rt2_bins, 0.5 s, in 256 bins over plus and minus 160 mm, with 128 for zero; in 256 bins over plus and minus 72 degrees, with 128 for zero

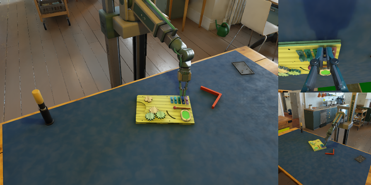R 626 33 40, 32 -16 -93, 48 88 1, 6. Base. Camera 1313 -603 872, -66 33 -67, 45 89 0

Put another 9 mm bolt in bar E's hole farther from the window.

0 128 128 126 128 128 128 237 128 128 128
